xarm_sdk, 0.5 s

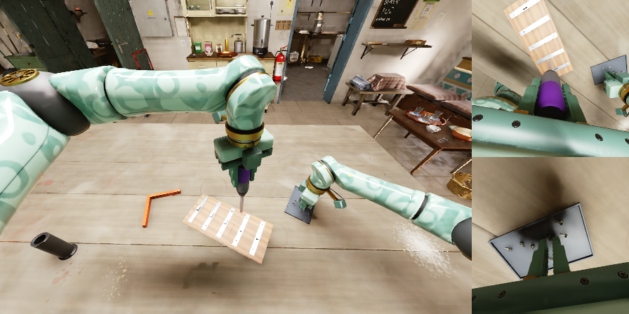R 498 -259 778, 3 4 -100, -77 64 0, 9. L 409 -8 1045, -1 -1 -100, 43 -90 0, 33. Base. Camera 164 2 1343, 73 2 -68, 3 -100 0
right.set_servo_cartesian([498.5, -258.5, 778.1, 180.0, 2.9, -129.5])
right.set_gripper_position(69)
left.set_servo_cartesian([408.9, -8.5, 1044.6, 179.9, 0.4, 25.6])
left.set_gripper_position(258)
base.move(0.0, 0.0, 0.0)

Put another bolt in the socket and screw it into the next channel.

right.set_servo_cartesian([497.9, -258.8, 775.9, 180.0, 2.9, -129.5])
right.set_gripper_position(73)
left.set_servo_cartesian([408.8, -8.5, 1045.5, 179.9, 0.4, 25.6])
left.set_gripper_position(181)
base.move(0.0, -0.1, 0.0)
